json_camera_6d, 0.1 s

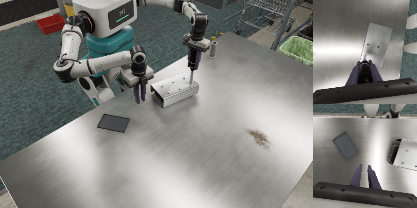R -78 -22 1206, -1 71 70, 81 -41 42, 21. L 197 -205 1323, -1 72 70, -80 -43 43, 31. Base. Camera 1745, 1 -71 -70
{"right": {"position": [-0.078, -0.022, 1.206], "rotation": [-0.587, -0.572, 0.573, 0.810, -0.408, 0.422], "gripper": 0.021}, "left": {"position": [0.197, -0.205, 1.323], "rotation": [-0.604, 0.553, -0.574, -0.797, -0.427, 0.427], "gripper": 0.031}, "base": [0.000, 0.000, 0.000]}

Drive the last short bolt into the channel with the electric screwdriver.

{"right": {"position": [-0.078, -0.022, 1.206], "rotation": [-0.587, -0.572, 0.573, 0.810, -0.408, 0.422], "gripper": 0.021}, "left": {"position": [0.197, -0.202, 1.326], "rotation": [-0.604, 0.556, -0.572, -0.797, -0.428, 0.425], "gripper": 0.014}, "base": [0.000, 0.000, 0.000]}
